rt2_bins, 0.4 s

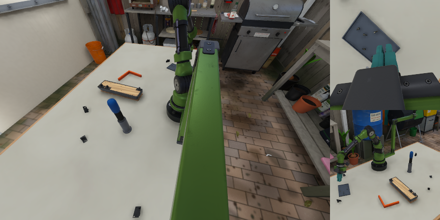R 56 -477 91, 17 -30 -94, -86 -50 1, 6. Camera -3 427 540, 14 -60 -78, -97 -23 0

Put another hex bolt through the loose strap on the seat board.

0 130 130 129 128 126 126 243
